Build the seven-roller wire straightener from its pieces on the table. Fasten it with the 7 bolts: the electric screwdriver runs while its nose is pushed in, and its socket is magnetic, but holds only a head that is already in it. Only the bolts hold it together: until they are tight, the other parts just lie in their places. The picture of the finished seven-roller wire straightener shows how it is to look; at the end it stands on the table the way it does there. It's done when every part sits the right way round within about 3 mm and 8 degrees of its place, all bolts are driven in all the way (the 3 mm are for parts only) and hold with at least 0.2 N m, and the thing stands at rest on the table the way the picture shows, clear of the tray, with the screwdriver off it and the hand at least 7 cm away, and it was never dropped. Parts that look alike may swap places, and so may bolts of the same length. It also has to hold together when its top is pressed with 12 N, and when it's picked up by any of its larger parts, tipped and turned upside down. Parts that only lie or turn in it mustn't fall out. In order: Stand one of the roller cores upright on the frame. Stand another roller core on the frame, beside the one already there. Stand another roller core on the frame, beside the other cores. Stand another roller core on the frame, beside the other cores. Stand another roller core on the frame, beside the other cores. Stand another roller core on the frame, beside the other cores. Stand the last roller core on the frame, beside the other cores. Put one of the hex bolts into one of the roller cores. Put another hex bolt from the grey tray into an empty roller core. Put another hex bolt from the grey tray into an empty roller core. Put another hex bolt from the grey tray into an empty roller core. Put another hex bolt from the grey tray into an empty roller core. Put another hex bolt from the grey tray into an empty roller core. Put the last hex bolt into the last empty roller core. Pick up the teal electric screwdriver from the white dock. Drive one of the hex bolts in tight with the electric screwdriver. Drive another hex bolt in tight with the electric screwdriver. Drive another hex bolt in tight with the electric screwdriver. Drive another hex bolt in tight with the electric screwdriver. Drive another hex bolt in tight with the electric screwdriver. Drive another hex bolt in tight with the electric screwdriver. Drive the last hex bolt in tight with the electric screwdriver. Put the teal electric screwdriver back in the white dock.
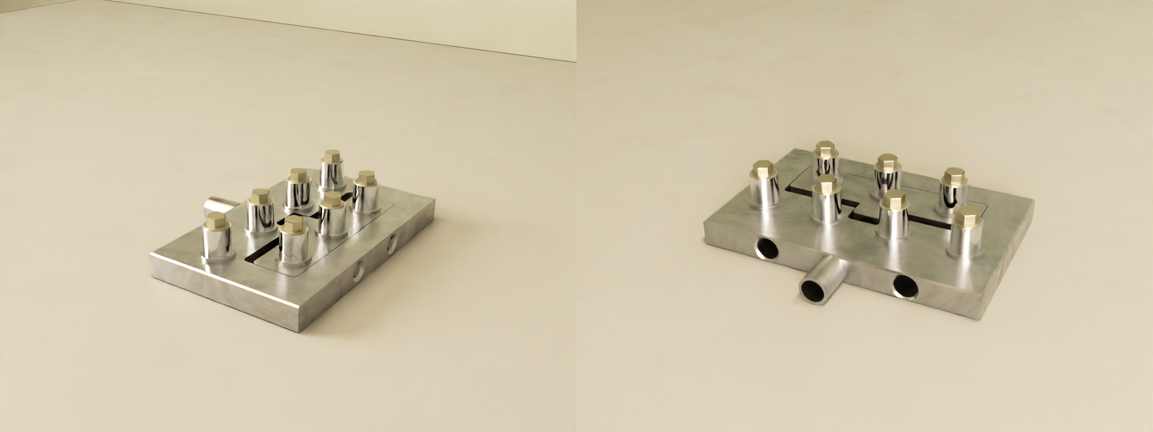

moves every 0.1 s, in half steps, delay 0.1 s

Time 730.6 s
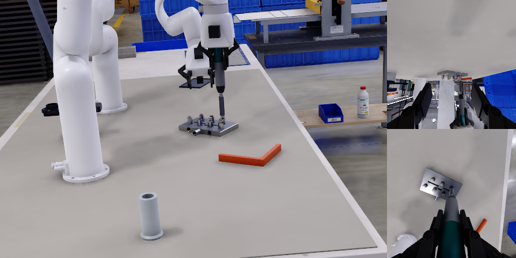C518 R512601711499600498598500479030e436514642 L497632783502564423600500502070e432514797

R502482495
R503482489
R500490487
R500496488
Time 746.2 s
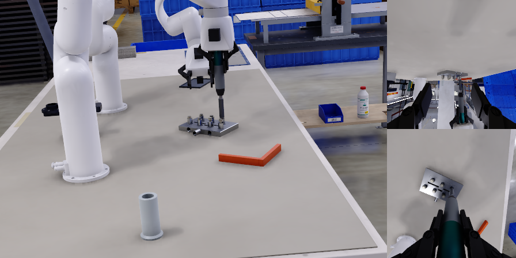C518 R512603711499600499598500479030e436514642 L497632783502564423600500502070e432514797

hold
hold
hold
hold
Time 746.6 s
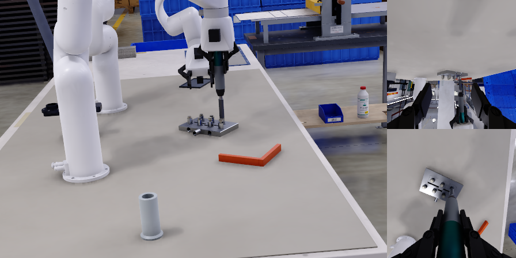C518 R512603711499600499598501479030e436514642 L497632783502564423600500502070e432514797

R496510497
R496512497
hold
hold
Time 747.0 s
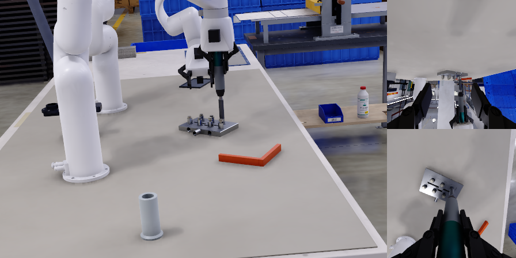C518 R512604711499600499598500479030e436514642 L497632783502564423600500502070e432514797

R499510498
hold
R499512498
hold
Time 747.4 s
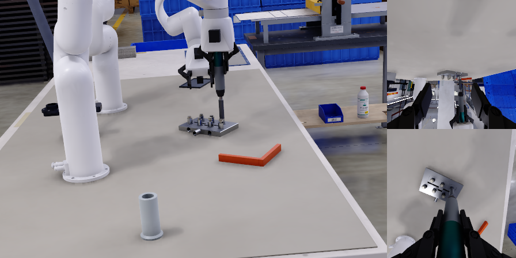C518 R512604711499600499598501480030e437514642 L497632783502564423600500502070e432514797

hold
hold
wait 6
Re497500506
hold
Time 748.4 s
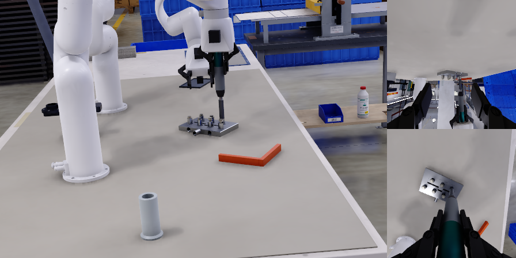C518 R512604711499600499598501479030e436514642 L497632783502564423600500502070e432514797

hold
hold
hold
R496506497
R496500497
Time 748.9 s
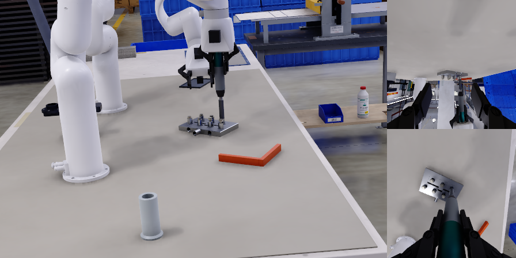C518 R512604711499600499598501479030e436514643 L497632783502564423600500502070e432514797

R497492499
R497484499
R494476497
R488470491
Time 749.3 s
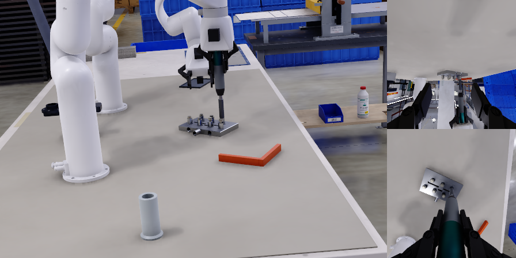C518 R511601710500600499598500479030e434514642 L497632783502564423600500502070e432514797

R476478481
R460484469
R457492467
R467496473
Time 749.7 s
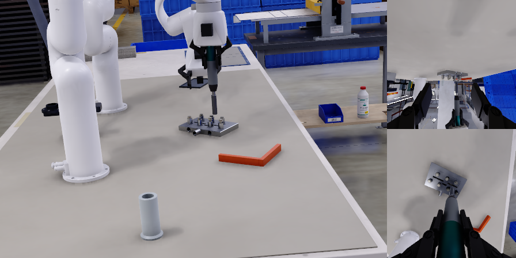C518 R504598705499600499598500479030e425512639 L497632784502564423600500502070e432514797

R482498485
R494498494
R499498498
hold
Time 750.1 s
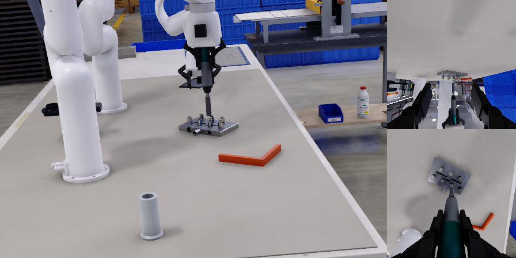C518 R502598703499600499598501479030e422511638 L497632783502564423600500502070e432514797

hold
hold
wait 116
R500500504
R502502508
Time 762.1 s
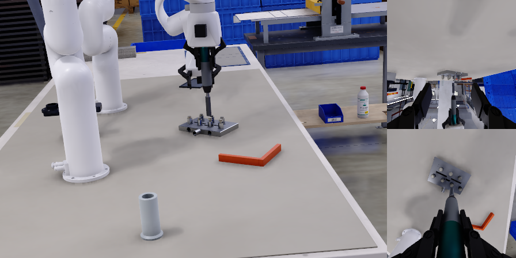C518 R502598703499600499598501479030e423511638 L497632783502564423600500502070e432514797

R503502510
R503500510
R501500511
R501502511
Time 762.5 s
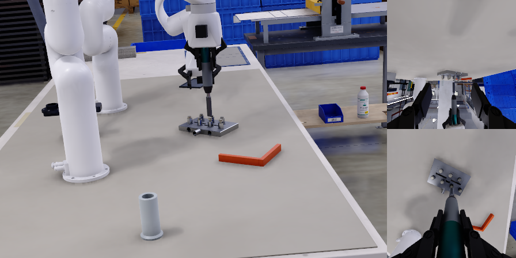C518 R502599705499600499598501479030e424511638 L497632783502564423600500502070e432514797

R501504506
R501504502
R500504500
R500504500
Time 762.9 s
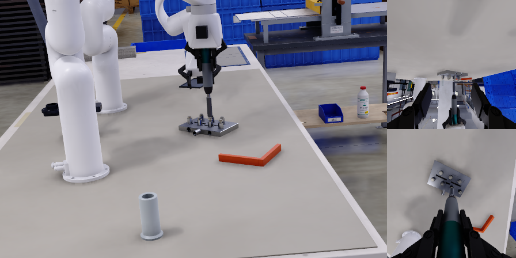C518 R503600706499600499598501479030e425512639 L497632783502564423600500502070e432514797

R500504500
R500504500
R498502501
R496502502
